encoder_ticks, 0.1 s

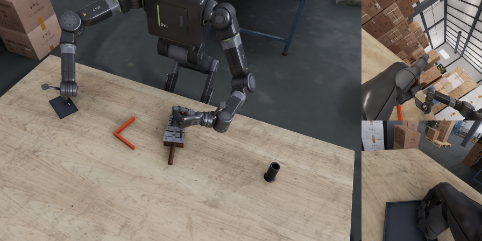R joints 81 39 -116 66 78 -98 -172, 455 -446 -1, 11 -33 -94, -86 -50 8, 0, tips 18 38 105, 19 52 108, 7 44 71, -10 40 63, -21 39 57. L joints 17 31 -6 89 130 -61 7, 466 172 233, -25 -95 18, -97 23 -10, 0, tips 69 -93 79, 22 -33 69, 5 -29 61, -12 -28 58, -29 -50 73. Torso joints 282. Base. Camera 1167 517 1083, -58 -25 -77, -40 91 1
2970,2490,725,2796,2931,935,87,0,18,38,105,19,52,108,7,44,71,-10,40,63,-21,39,57,2242,2406,1984,3066,3527,1355,2132,0,69,-93,79,22,-33,69,5,-29,61,-12,-28,58,-29,-50,73,282,0,0,2048

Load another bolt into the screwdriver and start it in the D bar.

2969,2490,725,2794,2931,936,87,0,18,41,104,20,48,106,7,44,69,-10,40,61,-20,39,55,2243,2407,1983,3067,3526,1356,2132,0,64,-96,80,22,-35,64,5,-33,58,-12,-30,54,-29,-50,72,282,0,0,2048
